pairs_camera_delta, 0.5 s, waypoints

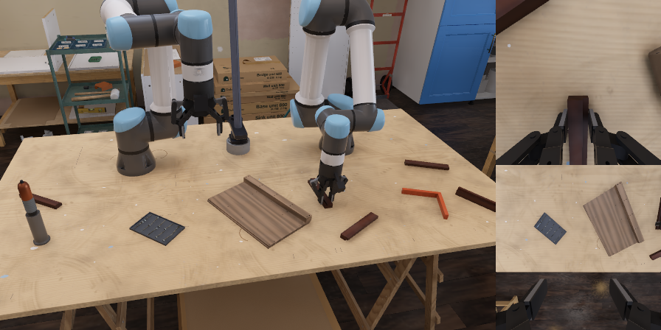R -123 -87 1053, -1 85 53, 98 -10 18, 85. L 271 111 1391, -2 85 53, -97 10 -21, 28. Camera 1615, 1 -85 -53

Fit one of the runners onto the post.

R: position x=+14 y=+6 z=+12 rotation rx=+0.2 ry=+2.6 rz=-0.4 | L: position x=-11 y=-37 z=-38 rotation rx=-0.5 ry=+0.8 rz=+4.8 grip=-28
